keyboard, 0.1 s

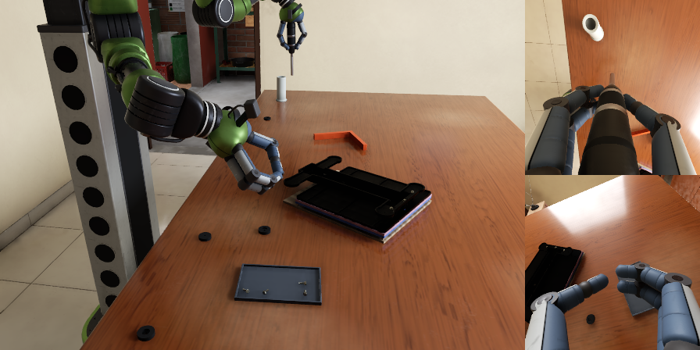R 23 320 665, 73 66 -17, -35 15 -92, 10, tips 0 -14 130, 12 13 131, -12 13 131. L 107 261 1711, 3 100 4, 98 -2 -21, 19, tips 0 19 145, 12 -20 146, -12 -15 145. Base. Camera 511, -1 42 91, 100 2 0

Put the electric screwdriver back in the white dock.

R> x1 L> a5 r3 w21 q2 x15
